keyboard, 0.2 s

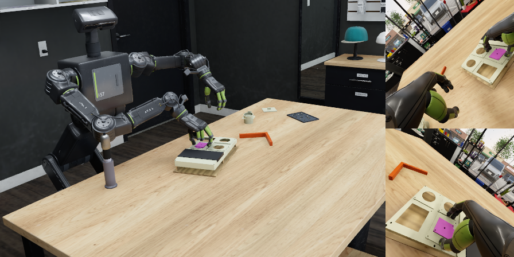R -2 668 1772, 12 99 7, 90 -8 -43, 56, tips 15 11 124, 24 82 126, 6 82 126, -9 40 66, -21 39 59. L 68 580 2004, -1 100 0, -76 -1 65, 43, tips 15 -18 124, 24 -76 125, 6 -75 125, -10 -40 66, -21 -39 60. Base. Camera 731, -2 32 95, 100 6 0

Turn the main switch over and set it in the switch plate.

R> r2
